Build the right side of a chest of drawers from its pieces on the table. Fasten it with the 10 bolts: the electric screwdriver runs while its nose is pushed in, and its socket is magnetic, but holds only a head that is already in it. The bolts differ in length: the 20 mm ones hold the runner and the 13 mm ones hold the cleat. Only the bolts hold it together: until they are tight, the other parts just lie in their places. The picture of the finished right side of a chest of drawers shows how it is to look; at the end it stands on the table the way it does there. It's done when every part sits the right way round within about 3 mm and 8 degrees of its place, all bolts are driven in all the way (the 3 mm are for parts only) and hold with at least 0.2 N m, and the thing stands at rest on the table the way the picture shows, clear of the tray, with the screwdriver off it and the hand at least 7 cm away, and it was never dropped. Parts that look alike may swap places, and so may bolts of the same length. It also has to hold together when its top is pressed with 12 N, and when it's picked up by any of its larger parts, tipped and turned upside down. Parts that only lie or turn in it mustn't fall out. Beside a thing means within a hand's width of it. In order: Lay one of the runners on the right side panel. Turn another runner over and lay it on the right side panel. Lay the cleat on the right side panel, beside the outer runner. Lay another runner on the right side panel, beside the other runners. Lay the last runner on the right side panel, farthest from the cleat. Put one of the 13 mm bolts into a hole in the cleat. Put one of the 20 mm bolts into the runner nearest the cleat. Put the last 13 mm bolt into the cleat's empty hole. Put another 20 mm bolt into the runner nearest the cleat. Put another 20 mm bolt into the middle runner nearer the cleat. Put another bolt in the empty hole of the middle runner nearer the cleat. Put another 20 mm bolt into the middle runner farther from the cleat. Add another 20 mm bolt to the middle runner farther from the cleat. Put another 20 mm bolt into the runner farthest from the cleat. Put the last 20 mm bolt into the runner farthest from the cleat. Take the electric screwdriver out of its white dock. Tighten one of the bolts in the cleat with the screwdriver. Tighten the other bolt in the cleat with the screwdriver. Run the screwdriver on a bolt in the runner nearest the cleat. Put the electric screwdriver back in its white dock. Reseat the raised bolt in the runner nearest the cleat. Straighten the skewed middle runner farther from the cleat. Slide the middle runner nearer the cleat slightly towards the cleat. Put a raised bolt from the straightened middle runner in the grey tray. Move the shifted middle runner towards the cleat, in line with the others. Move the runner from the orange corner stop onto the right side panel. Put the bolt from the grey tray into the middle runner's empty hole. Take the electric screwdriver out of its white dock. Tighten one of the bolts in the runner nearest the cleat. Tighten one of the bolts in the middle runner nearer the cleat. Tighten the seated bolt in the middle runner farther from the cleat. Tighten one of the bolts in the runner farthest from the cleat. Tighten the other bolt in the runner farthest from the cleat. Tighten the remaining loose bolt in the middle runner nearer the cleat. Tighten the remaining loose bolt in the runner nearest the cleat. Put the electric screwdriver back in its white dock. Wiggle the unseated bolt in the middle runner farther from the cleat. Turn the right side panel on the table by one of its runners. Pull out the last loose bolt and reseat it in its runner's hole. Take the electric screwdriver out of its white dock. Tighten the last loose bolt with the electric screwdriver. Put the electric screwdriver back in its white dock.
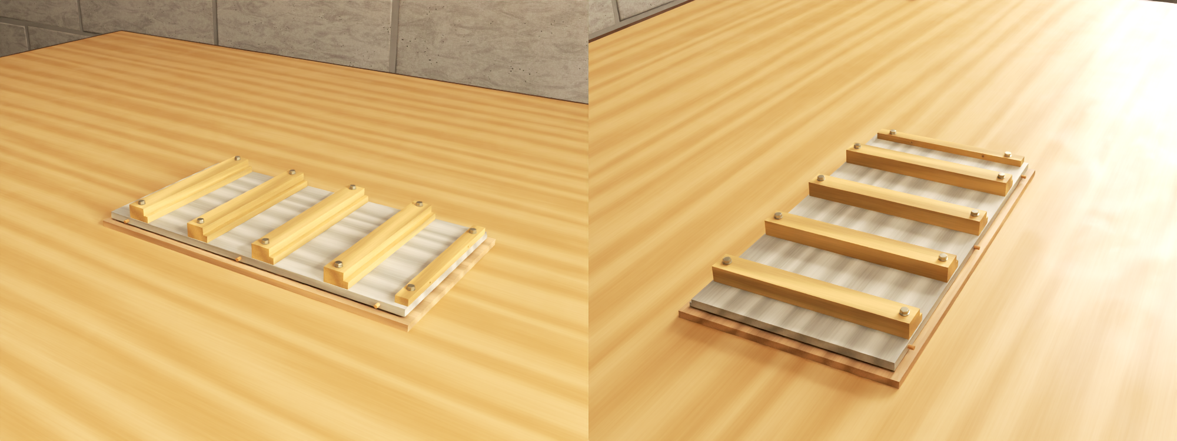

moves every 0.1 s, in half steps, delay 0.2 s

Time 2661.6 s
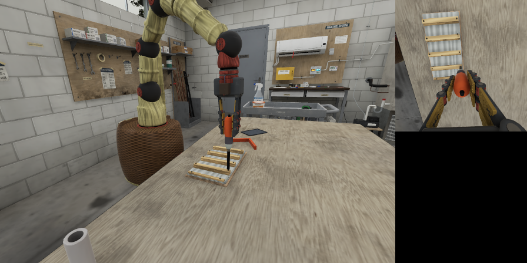C517 R525550405502600498588497452034e463426471

hold
hold
hold
hold
hold
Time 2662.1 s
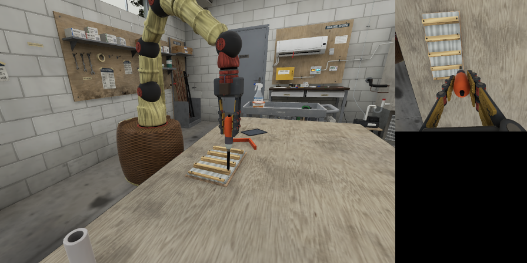C517 R525550405502600498588497452034e463426471

hold
hold
hold
hold
hold
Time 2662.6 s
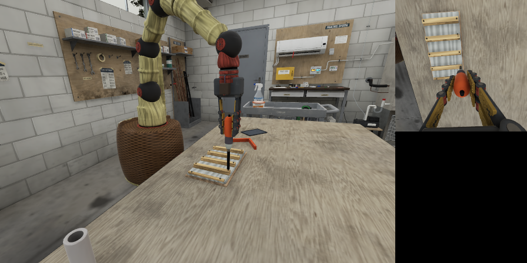C517 R525550405502600498588497452034e463426471

hold
hold
hold
hold
hold
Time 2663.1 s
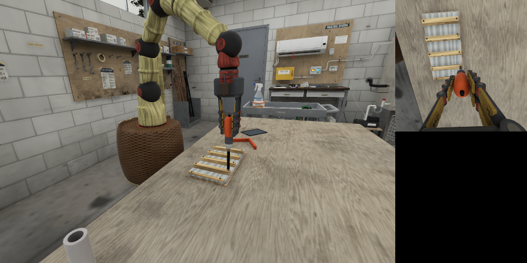C517 R525550405502600498588497452034e463426471

hold
hold
hold
hold
hold
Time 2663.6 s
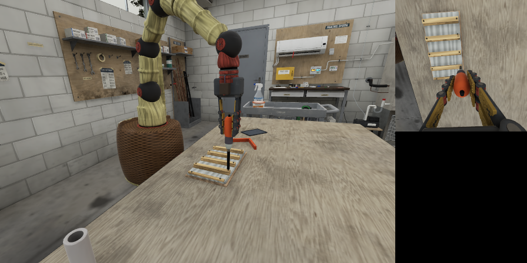C517 R525550405502600498588497452034e463426471

hold
hold
R497504501
hold
hold
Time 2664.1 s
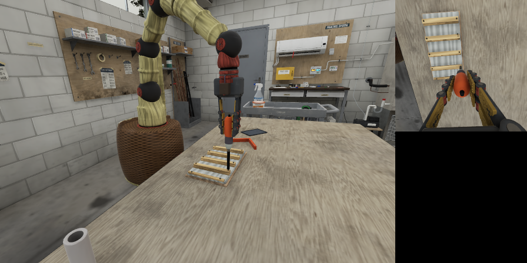C517 R525550405502600498588497452034e463426471

hold
hold
hold
R499504504
R497506501
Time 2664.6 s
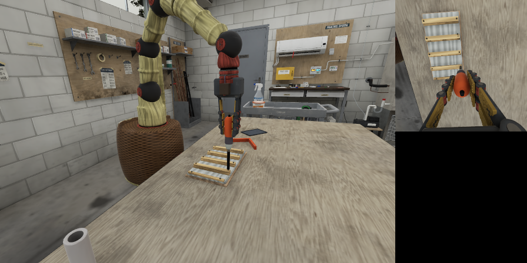C517 R525550405502600498588497452034e463426470

hold
R497506501
hold
R497504503
R497504503
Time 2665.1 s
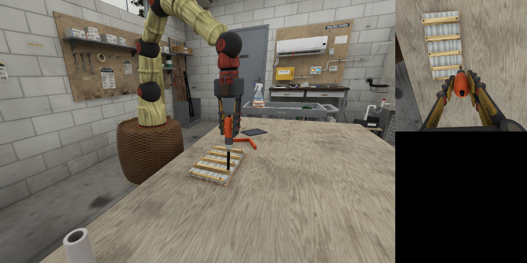C517 R525550405502600498588498452034e463426470

hold
R497506503
hold
hold
hold
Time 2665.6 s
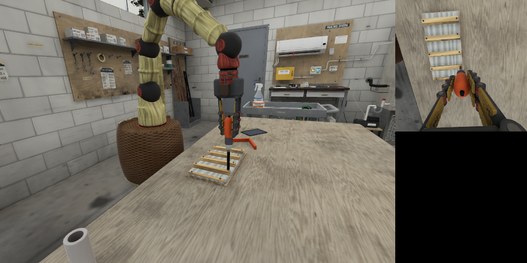C517 R525551405502600498588497452034e463426470

R497506501
hold
hold
hold
hold
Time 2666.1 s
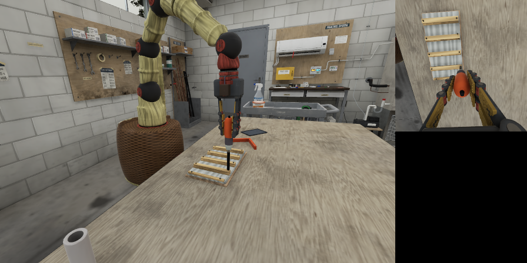C517 R525551405502600498588497452034e463426470

hold
R497506503
R499506504
hold
hold
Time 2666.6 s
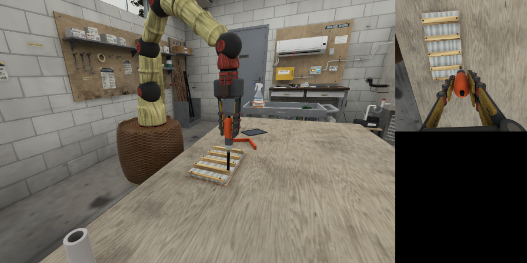C517 R525551405502600498588497452034e463426470

hold
hold
R497506501
hold
hold
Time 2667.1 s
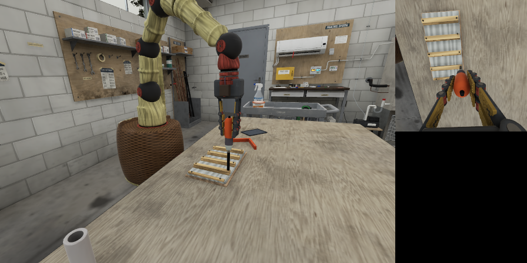C517 R525551405502600498588497452034e463426470

hold
R497506503
hold
hold
R497506501
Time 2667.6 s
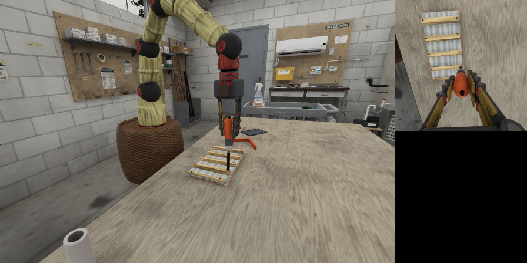C517 R525551405502600498588497452034e463426470

hold
hold
R497506503
hold
hold
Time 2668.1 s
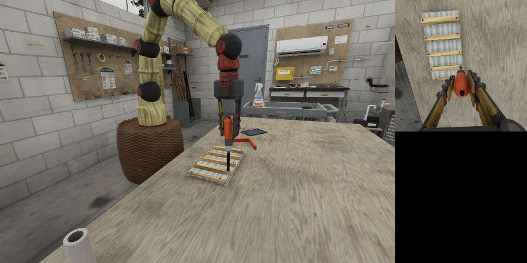C517 R525552405502600498588497452034e463426470

hold
hold
hold
hold
hold
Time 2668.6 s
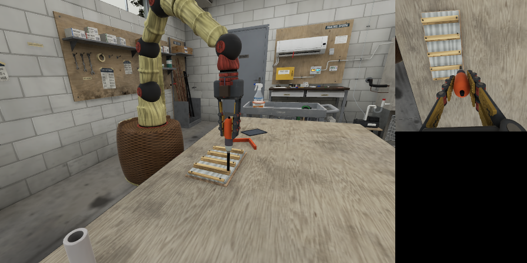C517 R525552405502600498588497452034e463426470

hold
hold
hold
hold
hold
hold
